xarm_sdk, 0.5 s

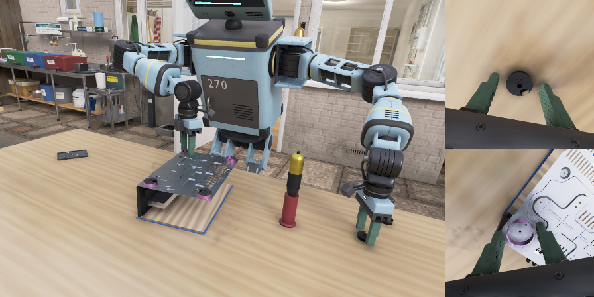R 412 0 120, 0 0 -100, 48 87 0, 46. L 443 601 20, 0 1 -100, -92 -39 0, 58. Base. Camera 1206 522 480, -84 -41 -35, -45 89 5
right.set_servo_cartesian([412.1, -0.2, 120.3, 179.8, -0.1, 151.0])
right.set_gripper_position(353)
left.set_servo_cartesian([443.1, 600.6, 20.4, -179.9, 0.4, -67.2])
left.set_gripper_position(447)
base.move(0.0, 0.0, 0.0)

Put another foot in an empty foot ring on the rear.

right.set_servo_cartesian([412.3, 0.7, 119.3, 179.8, -0.1, 151.0])
right.set_gripper_position(356)
left.set_servo_cartesian([442.9, 600.4, 19.7, -179.9, 0.4, -67.2])
left.set_gripper_position(0)
